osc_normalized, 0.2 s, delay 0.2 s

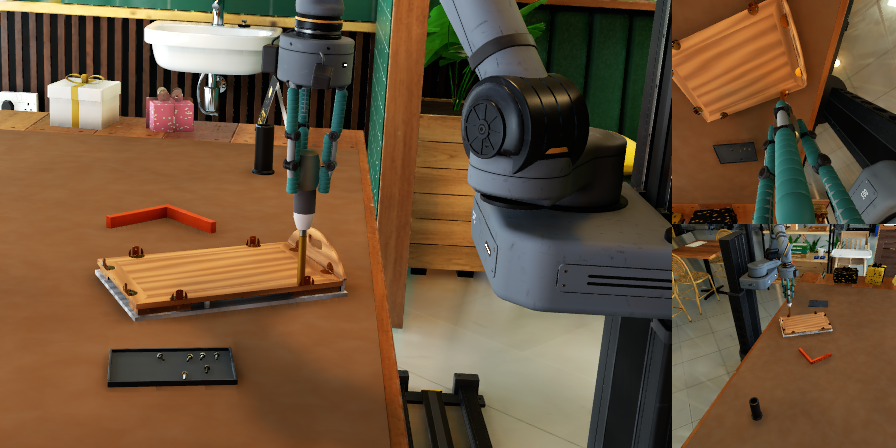R 372 -196 176, 3 -1 -100, -64 -77 -1, 37. Base. Camera 337 1227 528, -1 -96 -28, -100 -1 6

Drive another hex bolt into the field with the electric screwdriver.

[0.000, 0.000, 0.044, 0.001, 0.000, 0.015, 0.69, 0.000, 0.000, 0.000]
